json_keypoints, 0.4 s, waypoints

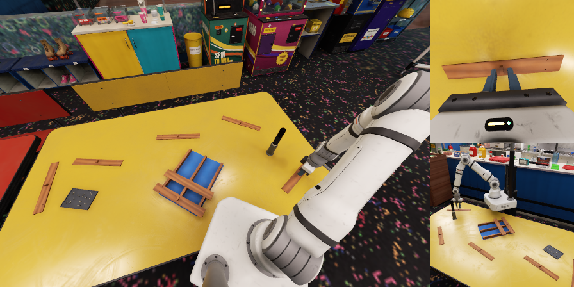R 481 -144 37, 0 0 -100, -90 44 0, 24. Base. Head 22 55. Camera -9 177 785, 53 22 -82, 38 -92 0
{"arm": {"points": [480.2, -143.8, 156.9, 500.2, -153.2, 36.9, 461.0, -134.0, 36.8]}, "base": [0.0, 0.0, 0.000], "head": [0.391, 0.959]}

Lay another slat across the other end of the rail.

{"arm": {"points": [480.3, -143.6, 140.5, 500.7, -153.1, 20.7, 461.5, -134.0, 20.4]}, "base": [0.1, 0.0, 0.000], "head": [0.390, 0.958]}
